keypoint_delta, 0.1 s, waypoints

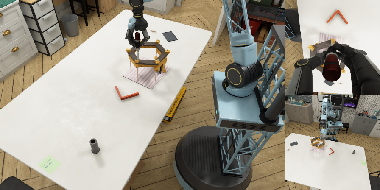R -27 812 1206, -1 100 -1, -91 0 41, 16, tips 0 -24 174, 30 10 176, 0 16 177, -30 95 176. Base. Camera 1154, 0 73 68, 100 0 0

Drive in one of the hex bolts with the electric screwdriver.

R501499500486500507513501494t500519492i500491496m500478490r500500500 B500500499
